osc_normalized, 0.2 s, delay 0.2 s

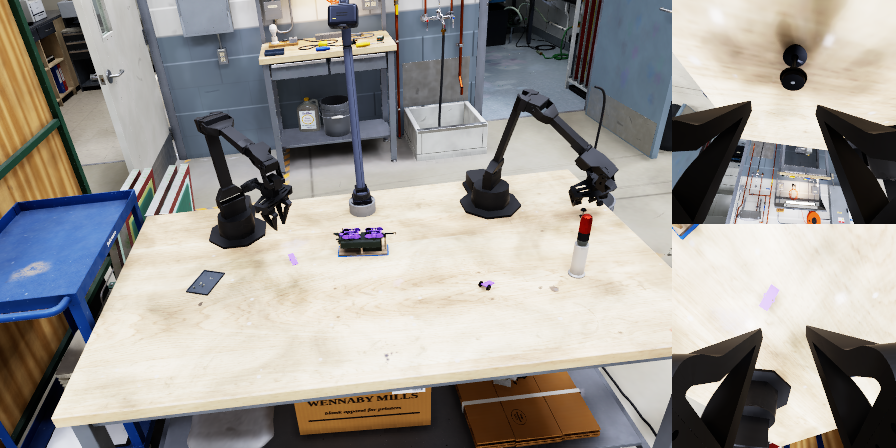R 300 -291 162, -1 -1 -100, 83 -55 0, 40. L 190 747 50, -58 -1 -82, 11 -99 -6, 59. Camera 1719 -132 1003, -85 1 -52, 7 99 -9

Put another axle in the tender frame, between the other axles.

[0.000, 0.000, 0.000, 0.000, 0.000, 0.000, -0.21, 0.115, -0.018, -0.007, -0.019, 0.222, -0.208, -0.42]
